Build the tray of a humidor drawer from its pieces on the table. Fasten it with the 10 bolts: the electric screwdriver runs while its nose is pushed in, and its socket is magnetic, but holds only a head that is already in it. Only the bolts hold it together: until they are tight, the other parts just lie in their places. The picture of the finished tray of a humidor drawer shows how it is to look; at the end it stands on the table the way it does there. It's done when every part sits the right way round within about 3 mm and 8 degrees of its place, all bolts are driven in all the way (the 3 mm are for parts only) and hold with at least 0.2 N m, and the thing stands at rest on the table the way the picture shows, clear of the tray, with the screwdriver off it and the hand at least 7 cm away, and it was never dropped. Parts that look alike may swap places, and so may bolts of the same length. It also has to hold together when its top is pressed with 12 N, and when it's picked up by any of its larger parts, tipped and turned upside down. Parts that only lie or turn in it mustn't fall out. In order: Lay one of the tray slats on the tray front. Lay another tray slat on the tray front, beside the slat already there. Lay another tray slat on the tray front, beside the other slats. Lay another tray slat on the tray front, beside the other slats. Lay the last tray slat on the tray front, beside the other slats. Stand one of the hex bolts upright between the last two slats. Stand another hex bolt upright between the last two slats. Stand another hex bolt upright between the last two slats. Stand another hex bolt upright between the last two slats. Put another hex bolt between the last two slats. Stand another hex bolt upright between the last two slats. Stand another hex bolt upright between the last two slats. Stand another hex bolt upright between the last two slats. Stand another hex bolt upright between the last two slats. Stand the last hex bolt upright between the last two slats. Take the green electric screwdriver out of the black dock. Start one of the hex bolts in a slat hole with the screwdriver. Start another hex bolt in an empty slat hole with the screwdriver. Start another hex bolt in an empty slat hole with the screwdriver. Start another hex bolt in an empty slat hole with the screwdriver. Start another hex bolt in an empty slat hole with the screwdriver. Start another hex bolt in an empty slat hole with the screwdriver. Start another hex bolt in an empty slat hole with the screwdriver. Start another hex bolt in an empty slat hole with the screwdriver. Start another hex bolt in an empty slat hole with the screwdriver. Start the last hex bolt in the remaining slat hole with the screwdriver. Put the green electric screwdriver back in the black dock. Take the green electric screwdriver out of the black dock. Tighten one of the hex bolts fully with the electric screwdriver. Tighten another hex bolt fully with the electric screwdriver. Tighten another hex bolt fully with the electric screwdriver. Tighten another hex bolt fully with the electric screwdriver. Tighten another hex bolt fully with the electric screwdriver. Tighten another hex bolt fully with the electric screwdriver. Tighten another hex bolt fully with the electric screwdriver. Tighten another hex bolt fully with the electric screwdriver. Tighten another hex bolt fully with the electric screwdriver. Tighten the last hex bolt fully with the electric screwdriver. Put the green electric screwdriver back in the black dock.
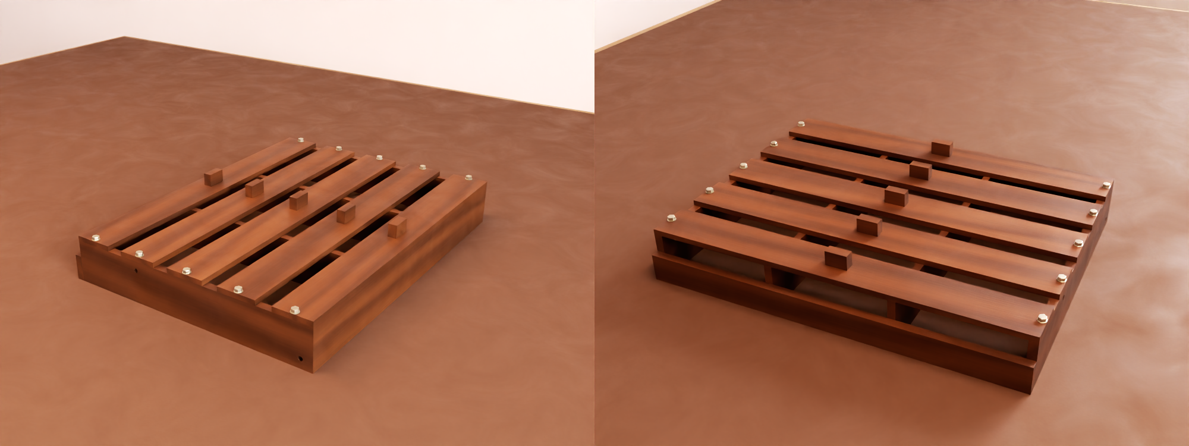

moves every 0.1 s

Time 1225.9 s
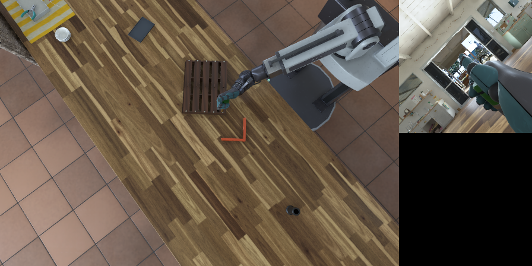C578 R524796340495492400402483507000t566595579i521536576m505533574r489533574l472539574e576799394

R499509501
hold
hold
hold
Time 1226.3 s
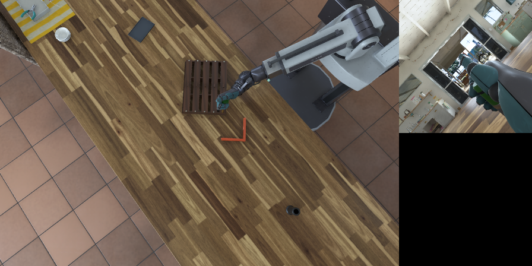C578 R524798340494492400401485507000t566595579i521536576m505533574r489533574l472539574e576800395

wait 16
R500501500
R502502500
R502503500
R501503499
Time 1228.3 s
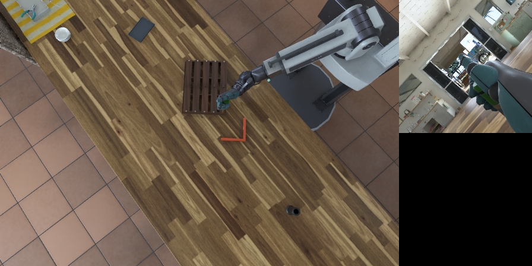C578 R525799341494492400401485507000t566595579i521536576m505533574r489533574l472539574e576801395

R500503499
R499504499
R498503499500500499500
hold
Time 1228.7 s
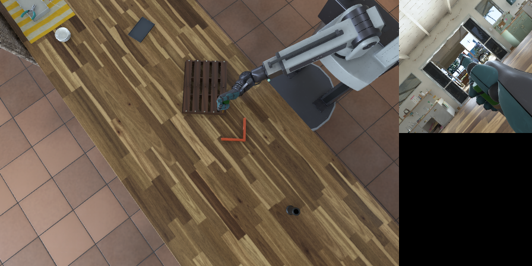C578 R525800340495493400401485507000t566595579i521536576m505533574r489533574l472539574e576801394

R499503499
R498503499
R498502499
hold
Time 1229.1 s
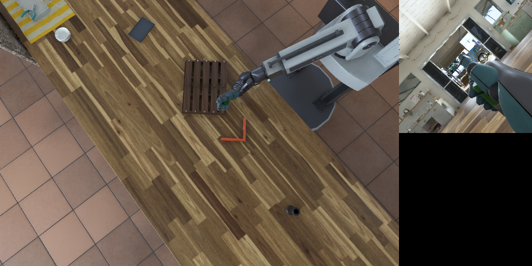C578 R525800340495493400401485506000t566595579i521536576m505533574r489533574l472539574e576801394

R499503500
hold
R499503500
hold
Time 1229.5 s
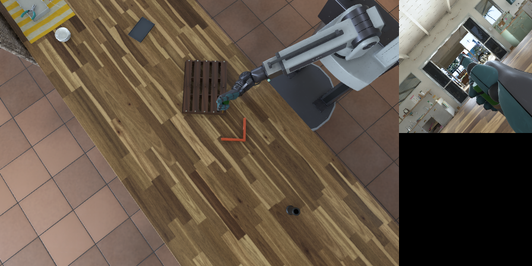C578 R525800340495493400401485506000t566595579i521536576m505533574r489533574l472539574e576802394

hold
hold
R499503500
hold
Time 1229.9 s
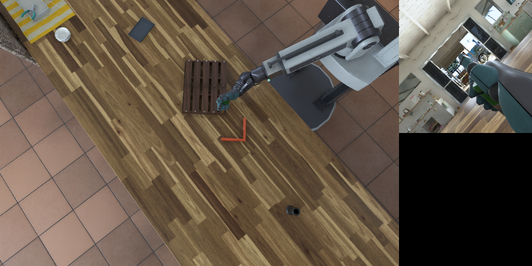C578 R525801340495493400401485506000t566595579i521536576m505533574r489533574l472539574e576802394

hold
R499503499
hold
hold
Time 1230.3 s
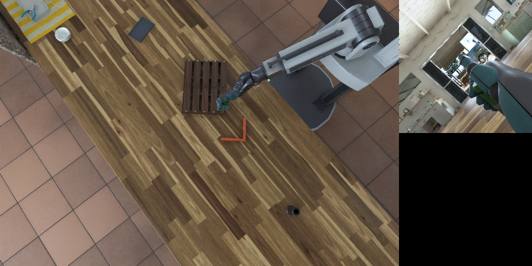C578 R525801340495493400401485506000t566595579i521536576m505533574r489533574l472539574e576802394

hold
R499503500
hold
hold
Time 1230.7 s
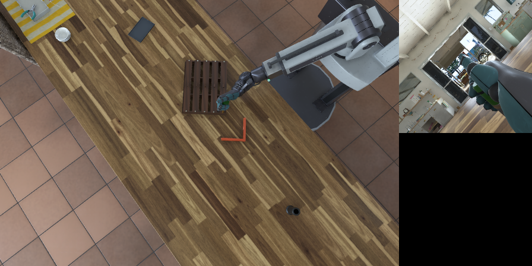C578 R525801340495493400401485506000t566595579i521536576m505533574r489533574l472539574e576802394

hold
R499503500
hold
hold
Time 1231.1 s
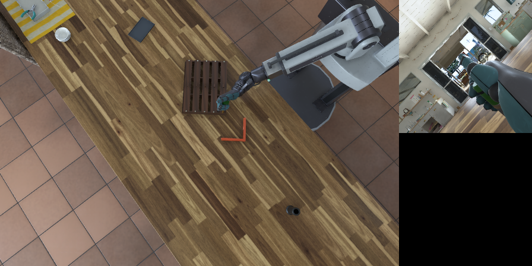C578 R525801340495493400401485506000t566595579i521536576m505533574r489533574l472539574e576802394

R499503499
hold
R499503500
R499503500
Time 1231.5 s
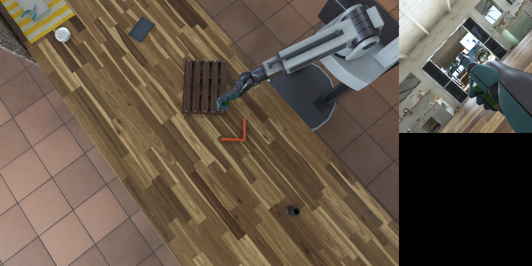C578 R525801340495493400401485506000t566595579i521536576m505533574r489533574l472539574e576802394

hold
hold
R499504500
hold
